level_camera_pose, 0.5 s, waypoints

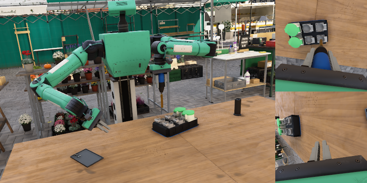R -199 501 1114, 67 72 17, -55 64 -54, 8. L 109 320 1261, 0 100 -1, -95 0 -32, 36. Base. Camera 600, -2 27 96, 100 7 0
R450625528567572517445564446008 L527580565500600499405500468036 B500500500

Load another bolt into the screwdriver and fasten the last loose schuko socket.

R436629521540591510409540500009 L532597568501600498405501468000 B500499500
